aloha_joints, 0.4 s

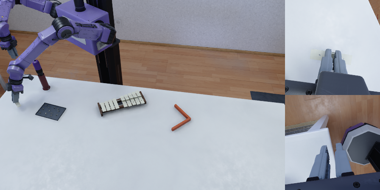R joints 128 52 57 110 81 97 81, 472 -222 141, 0 0 -100, -87 -49 0, 16. L joints 125 -6 22 73 -17 -38 35, 658 56 63, 37 -11 -92, -17 -98 5, 7. Torso joints 629. Base. Camera 885 1217 1040, -53 -45 -72, -64 77 -1
[2.178, -0.097, 0.385, 1.272, -0.302, -0.658, 0.612, 0.07, 2.226, 0.904, 0.993, 1.920, 1.413, 1.693, 1.415, 0.17, 0.629, 0.000, 0.000, 0.000]

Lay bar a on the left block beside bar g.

[2.408, -0.010, 0.242, 1.627, -0.109, -0.666, 0.943, 0.05, 2.226, 0.903, 0.993, 1.921, 1.413, 1.693, 1.416, 0.17, 0.629, 0.000, 0.000, 0.000]
